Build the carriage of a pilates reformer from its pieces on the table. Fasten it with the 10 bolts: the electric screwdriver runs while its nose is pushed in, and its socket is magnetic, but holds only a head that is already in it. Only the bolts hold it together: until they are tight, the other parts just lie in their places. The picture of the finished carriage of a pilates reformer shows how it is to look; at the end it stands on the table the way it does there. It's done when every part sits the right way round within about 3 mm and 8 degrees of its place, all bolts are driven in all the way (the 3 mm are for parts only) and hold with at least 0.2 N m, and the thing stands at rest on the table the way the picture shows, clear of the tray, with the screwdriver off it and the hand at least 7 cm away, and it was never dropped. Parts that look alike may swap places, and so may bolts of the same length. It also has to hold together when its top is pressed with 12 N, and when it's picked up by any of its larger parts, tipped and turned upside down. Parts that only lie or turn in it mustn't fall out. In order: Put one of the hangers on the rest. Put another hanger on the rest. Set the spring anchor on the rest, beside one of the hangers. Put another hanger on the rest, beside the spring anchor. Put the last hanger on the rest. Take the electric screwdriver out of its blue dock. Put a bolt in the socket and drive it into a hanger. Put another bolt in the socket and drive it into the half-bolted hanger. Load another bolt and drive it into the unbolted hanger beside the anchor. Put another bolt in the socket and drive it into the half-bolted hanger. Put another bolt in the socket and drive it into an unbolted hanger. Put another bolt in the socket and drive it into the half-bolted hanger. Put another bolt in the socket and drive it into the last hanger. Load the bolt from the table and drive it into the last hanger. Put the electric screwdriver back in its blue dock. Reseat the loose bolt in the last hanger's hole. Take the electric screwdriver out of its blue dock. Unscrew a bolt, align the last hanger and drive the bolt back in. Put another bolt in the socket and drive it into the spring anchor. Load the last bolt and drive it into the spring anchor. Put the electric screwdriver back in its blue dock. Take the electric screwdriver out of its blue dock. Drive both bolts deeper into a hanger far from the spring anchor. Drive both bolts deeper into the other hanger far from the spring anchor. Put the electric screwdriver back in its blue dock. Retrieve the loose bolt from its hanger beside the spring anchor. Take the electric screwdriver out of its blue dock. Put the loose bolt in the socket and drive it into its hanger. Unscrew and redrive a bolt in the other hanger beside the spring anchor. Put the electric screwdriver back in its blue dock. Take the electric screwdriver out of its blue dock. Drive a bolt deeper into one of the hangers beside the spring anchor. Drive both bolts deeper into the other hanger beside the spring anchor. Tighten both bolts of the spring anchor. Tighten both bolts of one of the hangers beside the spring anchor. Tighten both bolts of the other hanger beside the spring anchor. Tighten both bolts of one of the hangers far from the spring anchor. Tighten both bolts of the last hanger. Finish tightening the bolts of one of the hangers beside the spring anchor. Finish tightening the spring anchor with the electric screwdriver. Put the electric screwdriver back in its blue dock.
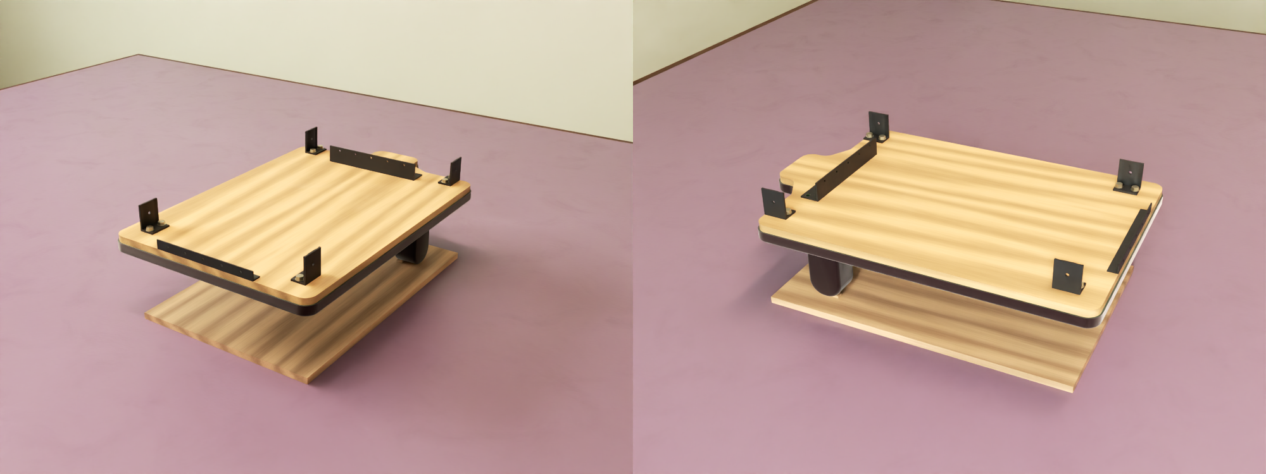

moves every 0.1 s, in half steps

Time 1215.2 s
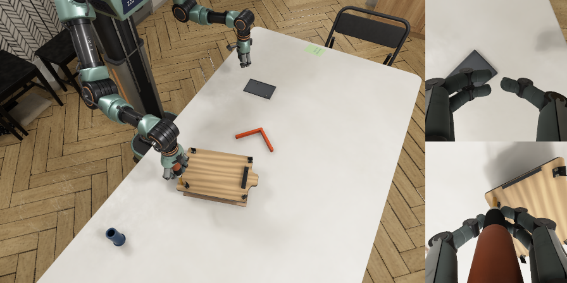C556 R459724369502600502552498585019t500478645i512514646m488513646e396672419 L526739527501600500469500595011t500514630i512486631m488486631e458688568

R498496504501430502500
R498496504500430500500
R497498502500430500500
R497498502500430500500m500472484
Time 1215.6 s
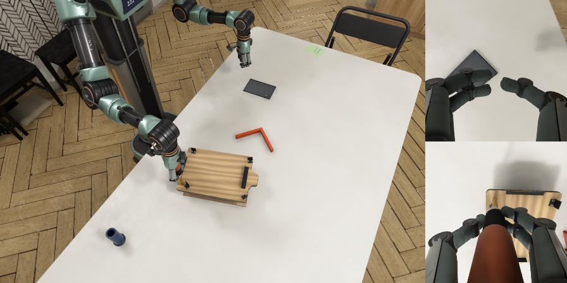C556 R458724369501600503506497600019t500478645i512515646m488513646e396672419 L526739527501600500469500595011t500514630i512486631m488486631e458688568

R498498504500432500500
R498498504500452500500
hold
hold
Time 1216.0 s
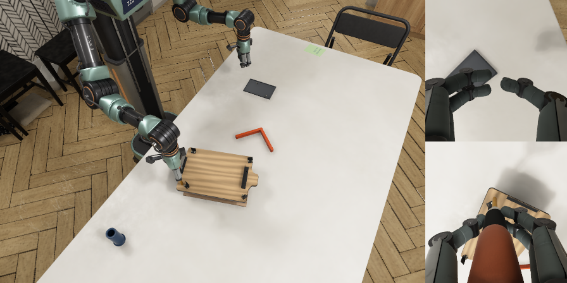C556 R458723369500600503472498596019t500478645i512514646m488513646e397671419 L526739527501600500469500595011t500514630i512486631m488486631e458688568

hold
hold
hold
R497496502501500502500
hold
